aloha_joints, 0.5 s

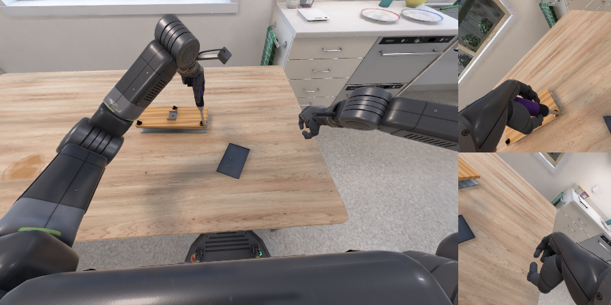R joints 110 73 -112 128 55 -62 65, 441 -286 143, 0 0 -100, 100 0 0, 2, tips 18 34 107, 18 60 108, 7 43 74, -10 40 66, -21 39 60. L joints 74 17 -51 90 38 -101 45, 577 73 206, -7 7 -100, -100 5 7, 23, tips 15 -28 123, 24 -66 124, 5 -66 124, -10 -42 57, -21 -41 52. Torso joints 247. Base. Head -3 53. Camera 105 -6 561, 54 -3 -84, -6 -100 0
[1.294, 0.291, -0.895, 1.563, 0.656, -1.769, 0.779, 0.24, 0.015, -0.028, 0.123, 0.024, -0.066, 0.124, 0.005, -0.066, 0.124, -0.010, -0.042, 0.057, -0.021, -0.041, 0.052, 1.913, 1.275, -1.959, 2.234, 0.961, -1.078, 1.137, 0.03, 0.018, 0.034, 0.107, 0.018, 0.060, 0.108, 0.007, 0.043, 0.074, -0.010, 0.040, 0.066, -0.021, 0.039, 0.060, 0.247, 0.000, 0.000, 0.000, -0.059, 0.922]

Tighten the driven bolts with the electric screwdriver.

[1.242, 0.252, -0.817, 1.562, 0.583, -1.805, 0.725, 0.09, 0.017, -0.049, 0.116, 0.022, -0.055, 0.121, 0.005, -0.057, 0.121, -0.010, -0.043, 0.056, -0.021, -0.041, 0.051, 1.913, 1.275, -1.960, 2.233, 0.960, -1.077, 1.137, 0.03, 0.018, 0.034, 0.106, 0.018, 0.061, 0.108, 0.007, 0.043, 0.073, -0.010, 0.040, 0.066, -0.021, 0.039, 0.060, 0.247, 0.000, 0.000, 0.000, -0.059, 0.922]
